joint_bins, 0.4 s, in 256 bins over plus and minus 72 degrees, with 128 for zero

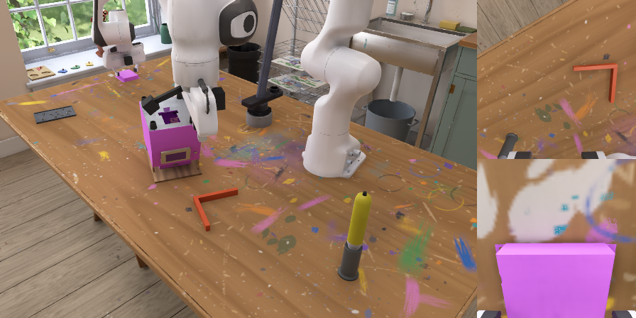R joints -45 23 -26 149 44 14 -198, 127 -764 31, 0 0 -100, -100 10 0, 80. L joints 8 -5 -10 124 -1 61 -29, 578 378 332, 0 0 -100, -46 -89 0, 36. Camera 1031 974 735, -58 -61 -54, -73 69 0

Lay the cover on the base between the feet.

119 131 138 126 129 124 127 254 128 128 128 128 128 128 128 114
